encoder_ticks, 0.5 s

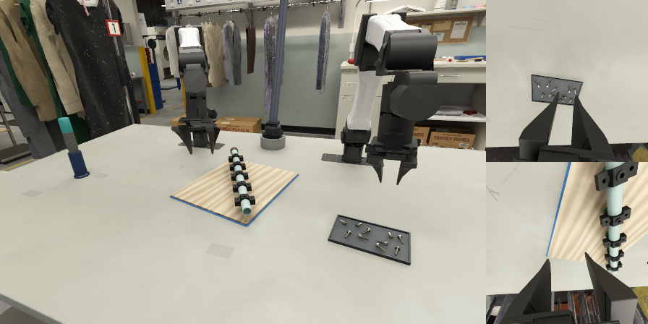R joints 32 6 102 52 95 15, 348 -121 103, 32 11 -94, -29 96 1, 61. L joints -8 21 80 72 92 -17, 407 366 112, 10 5 -99, 16 99 6, 28. Camera 971 268 381, -84 -35 -41, -37 93 -4
2416,2114,3214,2643,3126,2217,61,1959,2292,2962,2868,3093,1852,28

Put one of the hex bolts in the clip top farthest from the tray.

2187,2040,3264,2646,3099,2136,61,2063,2540,2756,2967,3119,1755,16
